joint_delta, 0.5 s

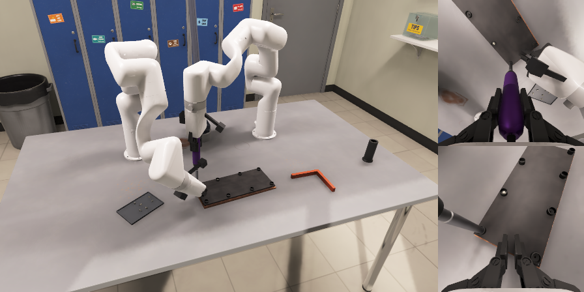R joints 17 24 -8 123 49 62 34, 450 -131 44, -34 58 -74, 86 50 0, 10. L joints 52 17 3 96 -1 66 111, 383 -127 218, 1 0 -100, 82 -57 1, 30. Camera 1318 -363 816, -80 28 -54, 32 95 2

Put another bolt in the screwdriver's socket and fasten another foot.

R500503501501502495497500 L499493501456500554500470
